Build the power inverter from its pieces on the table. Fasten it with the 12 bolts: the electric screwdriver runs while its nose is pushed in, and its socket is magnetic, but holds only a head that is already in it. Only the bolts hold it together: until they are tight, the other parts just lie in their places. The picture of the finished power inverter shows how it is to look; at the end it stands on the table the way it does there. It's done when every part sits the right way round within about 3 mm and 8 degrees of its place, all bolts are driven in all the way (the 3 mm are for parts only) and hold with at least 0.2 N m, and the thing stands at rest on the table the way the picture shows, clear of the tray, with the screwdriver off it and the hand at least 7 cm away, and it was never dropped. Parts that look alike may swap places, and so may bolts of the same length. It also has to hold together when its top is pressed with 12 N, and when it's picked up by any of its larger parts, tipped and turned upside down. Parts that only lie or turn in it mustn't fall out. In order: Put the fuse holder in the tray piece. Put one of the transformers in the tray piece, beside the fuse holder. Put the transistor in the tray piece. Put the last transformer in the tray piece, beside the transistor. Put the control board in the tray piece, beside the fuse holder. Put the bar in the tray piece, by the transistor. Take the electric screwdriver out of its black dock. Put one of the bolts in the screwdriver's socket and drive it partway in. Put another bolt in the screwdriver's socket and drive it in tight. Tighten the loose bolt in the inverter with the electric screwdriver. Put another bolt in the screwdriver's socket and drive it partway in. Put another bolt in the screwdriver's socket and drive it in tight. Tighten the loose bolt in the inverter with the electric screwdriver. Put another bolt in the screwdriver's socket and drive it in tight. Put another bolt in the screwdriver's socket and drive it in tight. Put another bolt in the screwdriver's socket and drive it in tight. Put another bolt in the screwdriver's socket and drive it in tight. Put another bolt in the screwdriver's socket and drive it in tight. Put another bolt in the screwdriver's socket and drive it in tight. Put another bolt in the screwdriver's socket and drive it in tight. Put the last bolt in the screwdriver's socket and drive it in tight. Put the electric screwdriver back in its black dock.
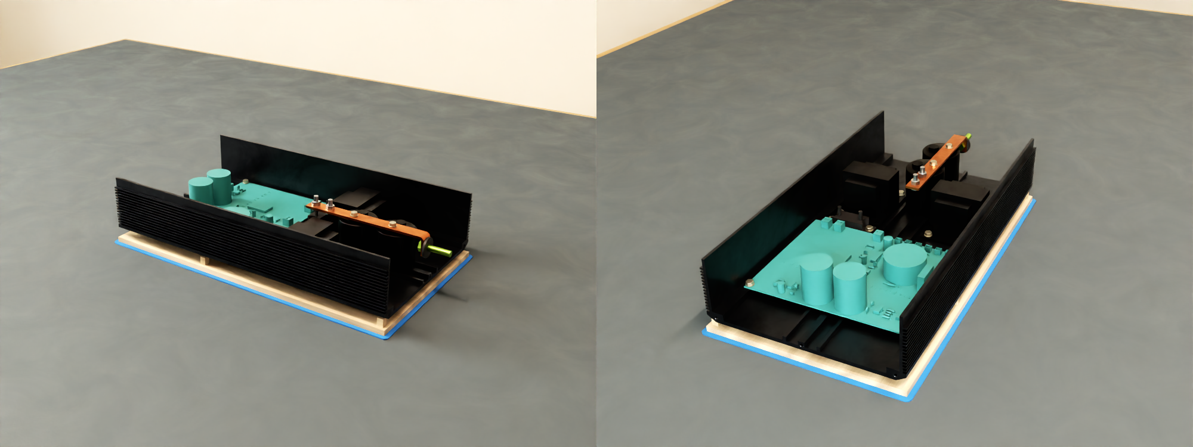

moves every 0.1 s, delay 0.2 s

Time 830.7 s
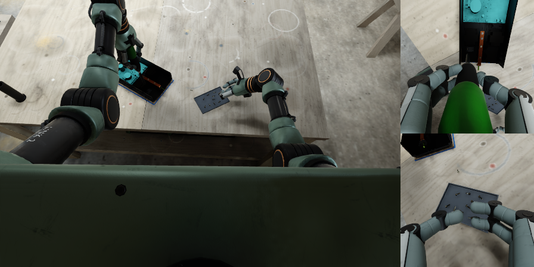C569 R525688376440574532562517576009t500486629i512512631m488512631e560622280 L437653384498600499553502585020t500521645i512485646m488483646e439602305

hold
hold
hold
hold
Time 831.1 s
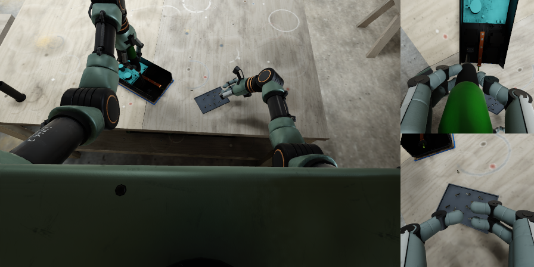C569 R526687376440574532562517576009t500486629i512512631m488512631e560622279 L437653384498600499553502585020t500521645i512485646m488483646e440602305

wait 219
Li500525488
hold
hold
hold
hold
hold
hold
hold
hold
hold
hold
hold
hold
hold
hold
hold
hold
hold
hold
hold
hold
hold
hold
hold
hold
hold
hold
hold
hold
hold
hold
hold
hold
hold
hold
hold
hold
hold
R502499498502498499500t500502499i500499499m500498499 L503497498501501499500
R504500497504494496500t500504498i500497498m500497498 L508497497502503496500
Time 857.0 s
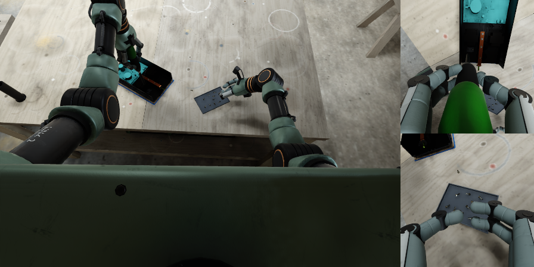C569 R526687376440574532562517576009t500486629i512512631m488512631e560622279 L437653384498600499553502585020t500521645i512484646m488483646e439602305

R507502495508487492500t500506497i500495497m500495497 L516497496503507492500
R512503494513479487500t500507496i500494497m500495497 L525498495505511488500
R515504494515473484500t500505498 L532497495507513485500
R517505493517469482500t500496503i500503502m500502502 L536498495509514483500
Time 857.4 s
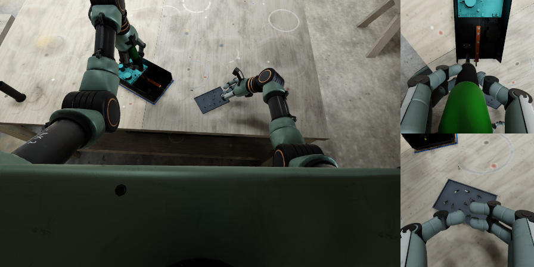C569 R528689374443576530551505586001t500491627i512509629m488509629e561622279 L442652384507600502559494580020t500521645i512484646m488483646e440606302

R518505493517466482500i500504503 L538498495510514482500
R518506492517464482500 L538499495511513481500
R517505493516465482500 L538499495512512481500
R517505493515464483500m500501501 L538498495513511481500
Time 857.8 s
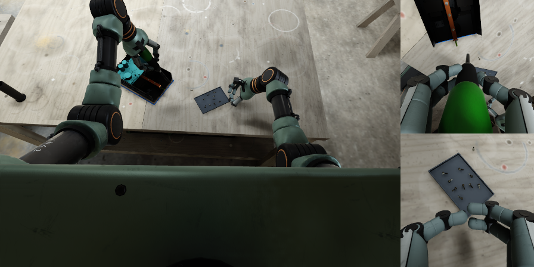C569 R535691372450583525503473596003t500489629i512510630m488509630e563622280 L459652382533594511570467564020t500521645i512484646m488483646e440612296

R517505493514463483500 L539498496513510481500
R518506492513463484500 L540499496514508481500
R518506492512461484500 L541500495514507481500
R518506493510461485500 L537500494513505483500
